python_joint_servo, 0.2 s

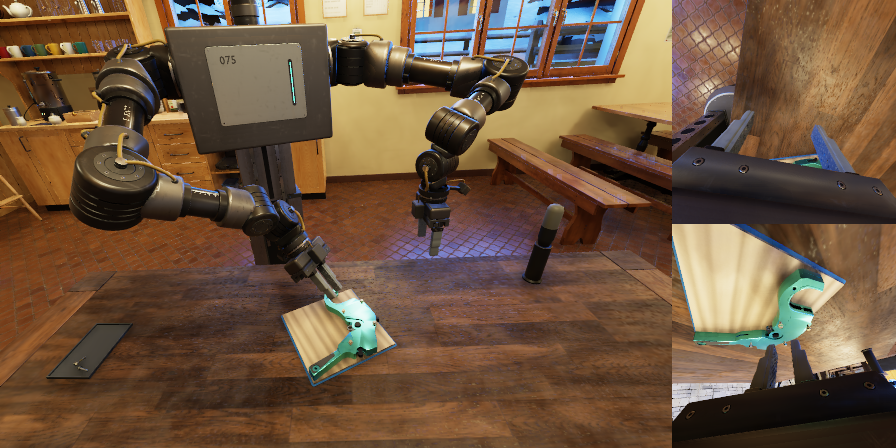R joints 70 6 -122 107 -22 -56 116, 418 65 92, 45 45 -77, -71 70 0, 20. L joints 78 53 -103 121 -74 -18 51, 389 335 142, 0 0 -100, 97 -26 0, 80. Torso joints 830. Base. Camera 938 -85 572, -83 26 -49, 33 94 -5
right.servo_j([1.223, 0.103, -2.125, 1.875, -0.384, -0.977, 2.025])
right.gripper.move(0.020)
left.servo_j([1.356, 0.931, -1.800, 2.116, -1.292, -0.311, 0.896])
left.gripper.move(0.080)
torso.move(0.830)
base.move(0.000, 0.000, 0.000)

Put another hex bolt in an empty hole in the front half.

right.servo_j([1.222, 0.107, -2.121, 1.877, -0.390, -0.974, 2.032])
